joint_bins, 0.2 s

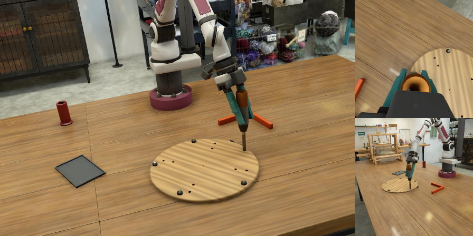R joints -9 32 105 14 25 -42, 481 109 126, 36 19 -91, 46 -89 0, 32. Camera 1395 -280 634, -88 19 -45, 25 96 -10

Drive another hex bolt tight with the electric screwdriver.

128 128 128 128 128 128 0
